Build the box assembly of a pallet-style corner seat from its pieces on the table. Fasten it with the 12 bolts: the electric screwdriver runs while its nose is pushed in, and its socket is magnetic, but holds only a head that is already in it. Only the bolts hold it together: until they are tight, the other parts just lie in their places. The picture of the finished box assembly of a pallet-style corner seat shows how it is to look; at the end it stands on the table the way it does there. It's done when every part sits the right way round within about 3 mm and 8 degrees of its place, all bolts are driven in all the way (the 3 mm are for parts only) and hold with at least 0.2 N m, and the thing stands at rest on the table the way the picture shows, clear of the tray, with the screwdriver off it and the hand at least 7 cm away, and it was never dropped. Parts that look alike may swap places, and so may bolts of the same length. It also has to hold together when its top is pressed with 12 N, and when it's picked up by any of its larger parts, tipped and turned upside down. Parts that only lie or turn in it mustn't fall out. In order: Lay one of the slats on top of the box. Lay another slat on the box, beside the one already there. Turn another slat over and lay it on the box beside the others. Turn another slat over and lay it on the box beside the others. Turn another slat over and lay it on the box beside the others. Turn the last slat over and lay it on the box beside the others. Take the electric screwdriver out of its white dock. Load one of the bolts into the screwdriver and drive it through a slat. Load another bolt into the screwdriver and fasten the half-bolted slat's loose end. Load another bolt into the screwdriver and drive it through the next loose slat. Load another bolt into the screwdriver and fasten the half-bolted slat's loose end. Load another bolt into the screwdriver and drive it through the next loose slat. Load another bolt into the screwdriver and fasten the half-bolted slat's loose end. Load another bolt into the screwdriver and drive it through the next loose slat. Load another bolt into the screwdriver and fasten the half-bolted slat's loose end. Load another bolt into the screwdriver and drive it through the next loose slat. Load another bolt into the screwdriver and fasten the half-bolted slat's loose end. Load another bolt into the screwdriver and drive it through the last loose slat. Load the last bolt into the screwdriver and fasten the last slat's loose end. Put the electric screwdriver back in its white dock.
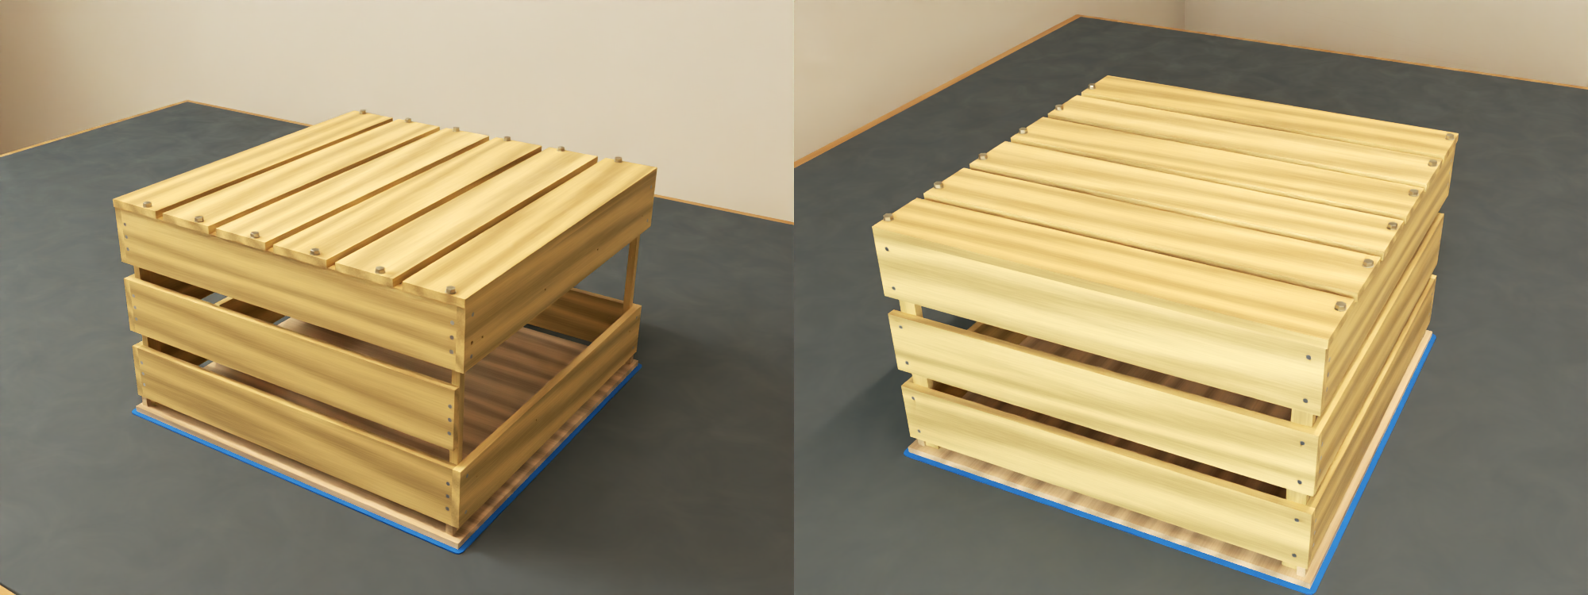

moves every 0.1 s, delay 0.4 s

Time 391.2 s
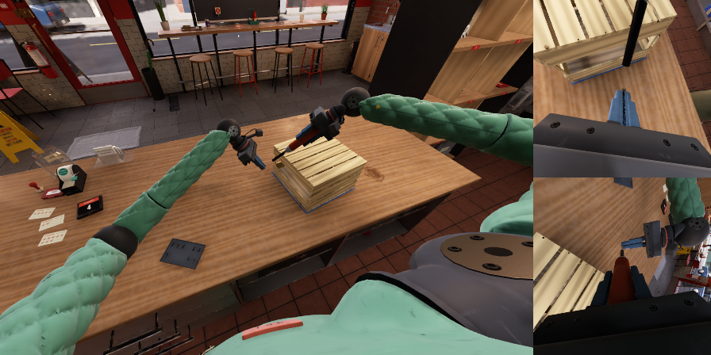C547 R530611400430571504429430504031e671568322 L497646402558582496493500400002e390634305 E479546

hold
hold
hold
hold
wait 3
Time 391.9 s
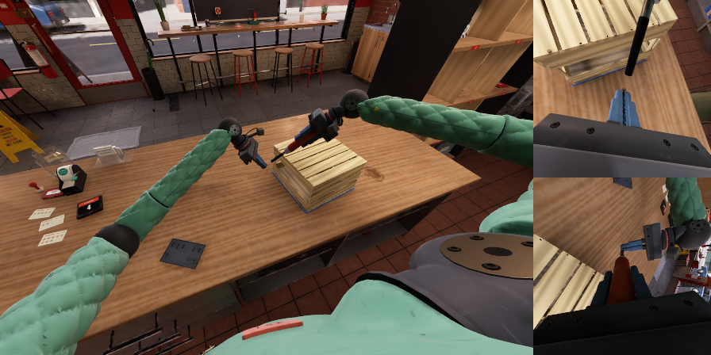C547 R529612400430571504429429504031e670568323 L497645402558582496493500400002e391634306 E479546

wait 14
L501497499
L503495499
L504493498
L505492498
L505491498
L505491498
L505492499
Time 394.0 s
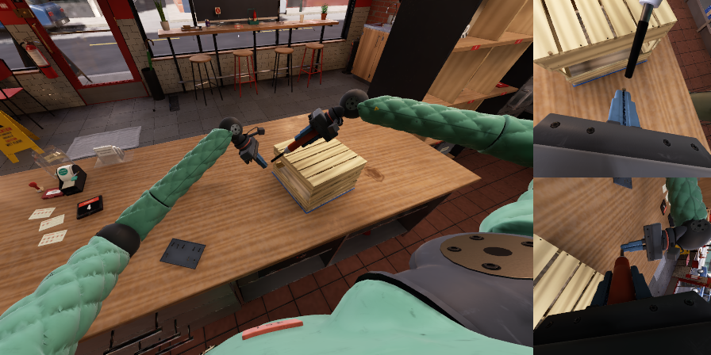C547 R529612400430571504429429504031e670568323 L498644402558582496493500400002e391634307 E479546

L504493499
L502495499
L501496498
L502495498
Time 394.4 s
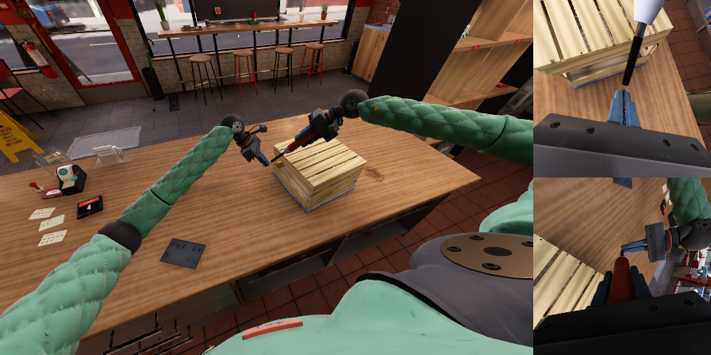C547 R529612400430571504429429504031e670568323 L500641402558582496493500400002e393633308 E479546

L503494498
L504494498
L505493498
L504493498
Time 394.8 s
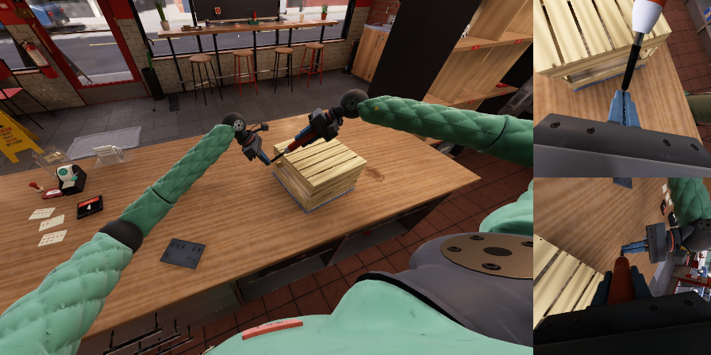C547 R529612400430571504429429504031e670568323 L502640402558582496493500400002e393632309 E479546

L503494498
L502494497500500499500
L501495498
L501495499
